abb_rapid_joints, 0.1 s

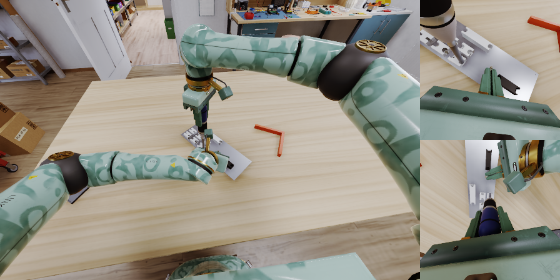R joints 105 12 -92 79 129 -109 45, 544 -26 181, 1 0 -100, -83 56 -1, 33. L joints 73 13 -97 105 40 -83 -80, 495 -74 33, 62 -34 -71, -48 -88 0, 2. Torso joints 251. Base. Camera 179 -9 520, 62 -8 -78, -12 -99 0
T_ROB_R: MoveAbsJ [105.5,12.4,-92.1,79.3,128.9,-108.6,45.2], vmax, fine, tool0;
T_ROB_R: g_MoveTo 33.0;
T_ROB_L: MoveAbsJ [73.4,12.7,-96.8,104.5,40.4,-82.9,-80.0], vmax, fine, tool0;
T_ROB_L: g_MoveTo 1.8;
Set_torso [251.4];
Set_base [0.0,0.0,0.0];

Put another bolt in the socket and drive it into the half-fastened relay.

T_ROB_R: MoveAbsJ [105.0,12.4,-92.1,79.3,128.3,-108.2,45.2], vmax, fine, tool0;
T_ROB_R: g_MoveTo 23.0;
T_ROB_L: MoveAbsJ [72.8,12.5,-97.3,103.5,39.2,-81.8,-80.1], vmax, fine, tool0;
T_ROB_L: g_MoveTo 0.0;
Set_base [0.0,0.2,0.0];
